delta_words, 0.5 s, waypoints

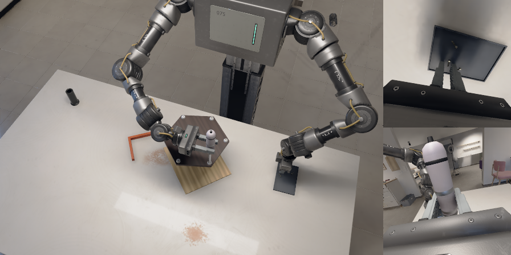R 53 1067 632, 95 0 -32, -32 -1 -95, 34. L 384 1379 692, 1 100 -1, -28 0 -96, 14. Base. Camera 1402, -2 83 56, 100 3 0

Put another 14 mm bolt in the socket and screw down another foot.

R right 1 down 6 tipaway 0 close 34 L down 10 near 1 tipaway 0 close 3 B500500500
